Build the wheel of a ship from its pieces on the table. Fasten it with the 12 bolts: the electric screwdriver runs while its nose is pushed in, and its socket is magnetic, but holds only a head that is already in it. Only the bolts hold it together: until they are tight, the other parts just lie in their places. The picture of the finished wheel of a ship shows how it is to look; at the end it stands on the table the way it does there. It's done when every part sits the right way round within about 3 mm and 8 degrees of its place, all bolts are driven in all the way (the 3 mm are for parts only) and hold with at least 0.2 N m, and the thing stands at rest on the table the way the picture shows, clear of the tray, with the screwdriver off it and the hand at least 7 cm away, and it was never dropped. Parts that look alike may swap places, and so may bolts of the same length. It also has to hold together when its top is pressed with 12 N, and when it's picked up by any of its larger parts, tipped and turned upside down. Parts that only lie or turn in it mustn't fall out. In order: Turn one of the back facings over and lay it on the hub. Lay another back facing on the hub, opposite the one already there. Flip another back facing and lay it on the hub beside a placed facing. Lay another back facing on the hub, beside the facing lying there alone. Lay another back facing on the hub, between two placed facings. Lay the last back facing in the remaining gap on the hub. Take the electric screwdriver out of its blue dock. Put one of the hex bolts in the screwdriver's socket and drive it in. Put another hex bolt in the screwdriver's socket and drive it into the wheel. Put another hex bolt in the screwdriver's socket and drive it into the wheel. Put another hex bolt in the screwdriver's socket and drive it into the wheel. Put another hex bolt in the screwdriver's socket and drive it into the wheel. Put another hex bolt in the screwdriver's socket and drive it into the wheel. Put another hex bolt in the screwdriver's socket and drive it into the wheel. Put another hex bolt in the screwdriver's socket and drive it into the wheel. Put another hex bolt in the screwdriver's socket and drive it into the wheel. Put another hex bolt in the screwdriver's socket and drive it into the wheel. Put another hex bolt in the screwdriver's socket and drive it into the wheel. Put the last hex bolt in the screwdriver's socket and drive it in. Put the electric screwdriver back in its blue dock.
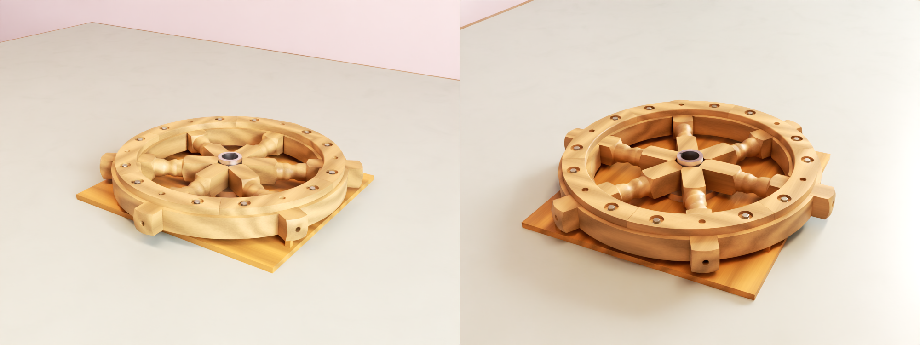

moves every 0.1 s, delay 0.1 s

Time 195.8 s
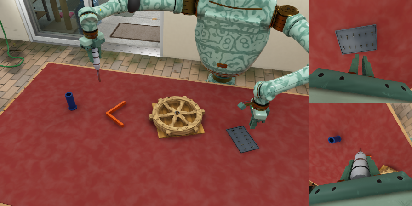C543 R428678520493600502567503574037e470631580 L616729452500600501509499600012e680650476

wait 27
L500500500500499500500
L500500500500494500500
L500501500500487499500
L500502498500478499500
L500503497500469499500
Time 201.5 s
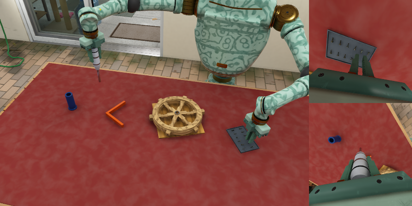C543 R428678520493600502567503574037e470631580 L608740445490599496541500409012e677677484

hold
hold
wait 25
L501501500
L501503500500501500500
L500506501500502501500
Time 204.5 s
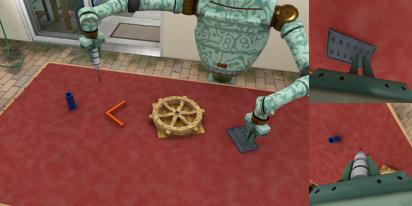C543 R428678520493600502567503574037e470631580 L608740445491599496541500409012e676677484

L500509500500502501500
L501509500500502500500
L501507500
L501506500
L501505500
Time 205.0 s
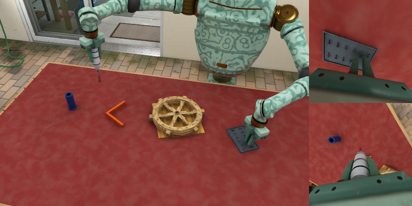C543 R428678520493600502567503574037e470631580 L608745445490599496538500408012e675678484

L501504500
hold
hold
L501502500500500500488
hold
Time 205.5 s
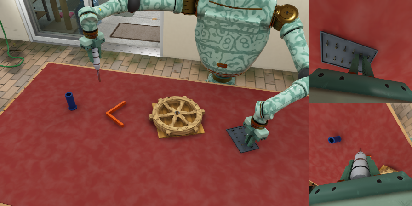C543 R428678521493600502567504574037e470631580 L608746445490599496538500408012e675679485

L500502501
hold
hold
hold
hold
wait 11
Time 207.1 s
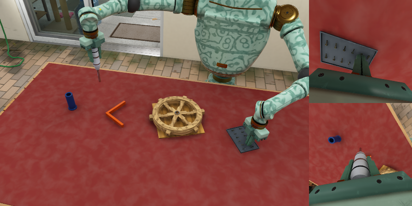C543 R428678520493600502567503574037e470631580 L608746445490599496538500408002e675679485

hold
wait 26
R503498500500499500500 L500501501
R509499498500498500500 L500499501
R518499495500495500500 L500496501500502500500
R529500492500492500500 L500491498500505500500
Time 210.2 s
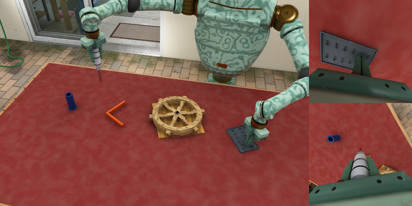C543 R431679520493600502566504575037e470631581 L608746445490599496538500408002e675679485

R539500490500489500500 L498486495500511500500
R548502489500487499500 L496483491500519500500
R552502489500485499500 L493481486500527499500
R553503489500485499500 L490478481500534498500
R552502488500485499500 L490477479500539497500
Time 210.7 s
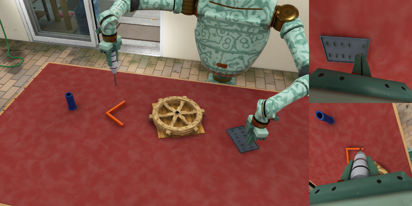C543 R454680514492600500547504588037e469632586 L606738441490600500505500400002e672674481

R552503488500484499500 L490478478499541496500
R553503488500484500500 L491478478498541495500
R553503488500485500500 L491478478496541495500
R554503487500485499500 L490478479495542495500
R554502486500485499500 L489480483494542495500
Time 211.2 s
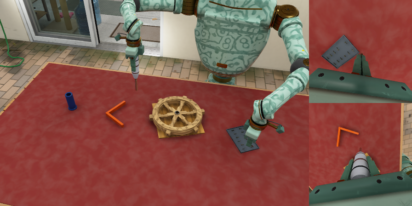C543 R485683507493600498518504598037e470633580 L603725428500600500430500428002e653659474

R554502486500485500500 L488483490492542495500
R554502486500484500500 L486488500490542496500
R555502486500484499500 L484492510489541497500
R554501486500485499500 L482496518489541498500
R554501486500485500500 L482500524488541500500
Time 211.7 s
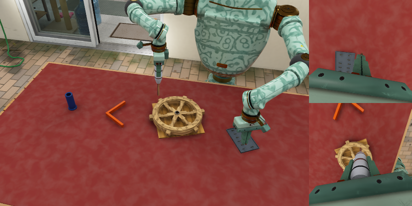C543 R510684501494600496493503600037e474633567 L598720427501599484401500489002e653654473

R554502486499485500500 L483502527487541502500
R554502486499485500500 L487505528487541505500
R554502487500485499500 L489508528487541508500
R553502487500484499500 L492511529487541511500
R554503487499484500500 L494512531487541513500
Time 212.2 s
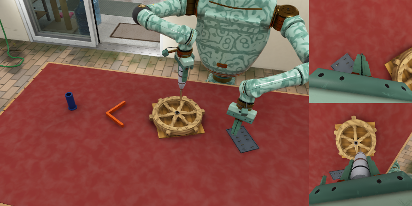C543 R538686494495600495466503594037e485633548 L591723438475591468421500561002e668657474

R554503487499485500500 L495512532489541516500
R554502487500485500500 L496511534491542518500
R549502487500486499500 L498509532494538519500
R539502489500489499500e530504480 L499507526497530517500
R530501492499491500500 L499506520499524514500
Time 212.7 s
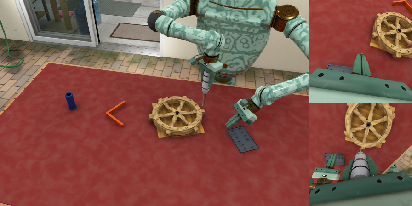C543 R565689487497600494442503581037e503633531 L587730453432573488482499598002e687664482

R527501493499492500500 L498506518499522513500
R526500493500492500500 L498506520501523514500e502534517
R525501494500493500500 L499505523502526515500e496544521
R524501494499493500500 L500505525503527516500e488541518
R521501495499494500500 L501506527505528516500
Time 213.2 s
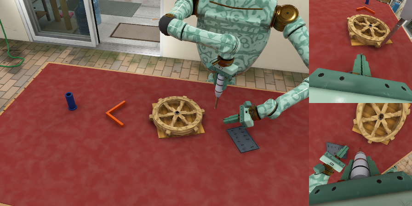C543 R579690484497600493431503572037e516634524 L584733464418553523526498596002e689676488

R518499496500495499500 L502506529507529517500
R511498498500496499500 L502505525507525515500
R505499500 L501503517506518510500
L501501510503511505500
R500498501 L501501504501505501500
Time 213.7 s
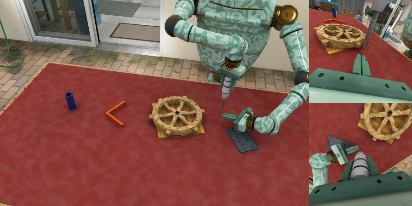C543 R585690482499600493426504567037e523634522 L583735476425528560563500578002e675686490

hold
L500500501
hold
hold
hold
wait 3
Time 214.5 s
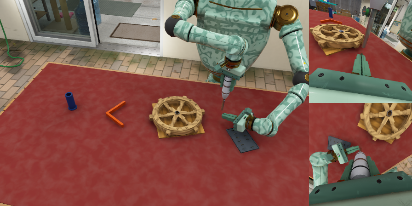C543 R585690482499600493426504567037e523634522 L583736476427528562565499576002e673686489

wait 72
R500499500
R501501499
R503503499
R505504498
R505504497
R504503498
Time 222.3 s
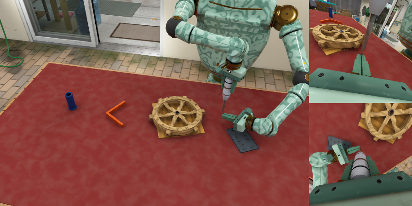C543 R587692481499600493426504567037e524635521 L583736476427528562565499576002e673686489

R502503499 L500499500
R501503500
R500502500
R500501500
R500501500500505500500 L500498501
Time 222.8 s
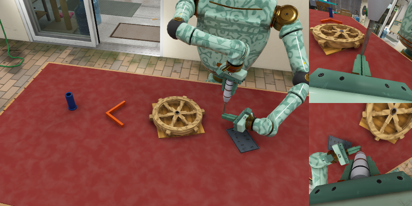C543 R587694480499600493426504567037e526637521 L583736476427528562565499576002e673686489

R500501500500515501500
R500501500499523501500
R501501501499526500500
R501500501499526500500e500509500
R500500502500526500500
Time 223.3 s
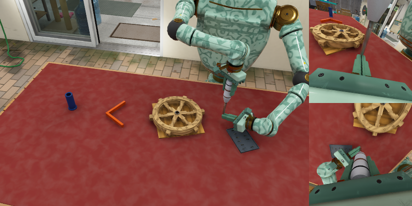C543 R588695479496600494452504588037e526638521 L583736476427528562565499576001e673686489

R499500502500526500500
R499500501500526500500
R499500500500526500500
R500500499500526500500
R501499500500526501500
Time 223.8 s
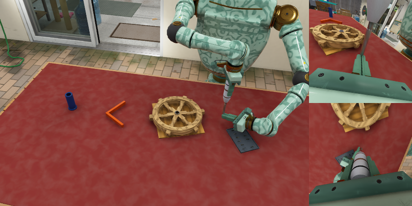C543 R588695478495600497499503600037e526641521 L583736476427528562565499576001e673686489

R502499502499526501500
R501499502499516500500
R499499501500495500500
R498499501500478500500
R499499500500473500500e499498500
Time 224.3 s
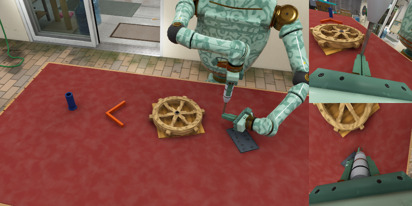C543 R588695478494600498517504598037e526642521 L583735476427528562565500576001e673686489

R500499500500473500500
R501500500500473501500
R501499501499472501500
R500499502500471500500
R500499501500472500500
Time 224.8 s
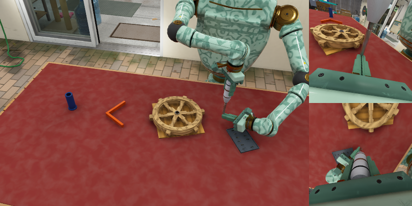C543 R588695479495600494467504594037e526640521 L583736476427528562565499576001e673686489

R500499500500473500500
R501499500500473500500
R500499501500473500500
R500499501500480500500
R499500501500494500500
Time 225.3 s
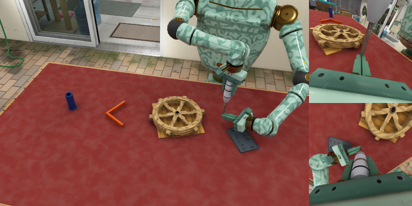C543 R588695480499600493426504567037e526637521 L583735476427528562565499576002e673686489

R500500501500503500500
hold
hold
R500499501
R500498501
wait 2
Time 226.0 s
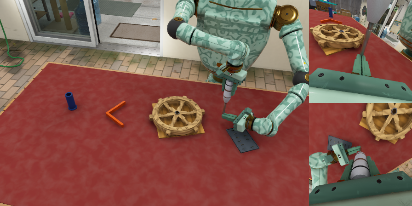C543 R587695480499600493426504567037e526636521 L583735476427528562565499576002e673686489

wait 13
R500498501
R500497501
hold
R500497501
hold
hold
L501500500500500500500
hold
L500500501
hold
hold
hold
